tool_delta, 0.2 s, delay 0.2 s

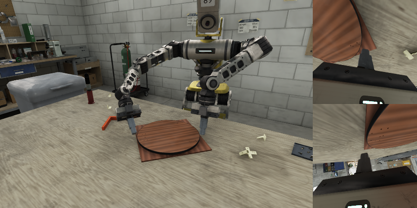R -115 414 717, 30 61 -73, 93 0 38, 0. L 183 413 694, -13 96 -23, 88 0 -48, 0. Base. Camera 481, -1 37 93, 100 4 0

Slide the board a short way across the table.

R507498508 L503501512 B500500500
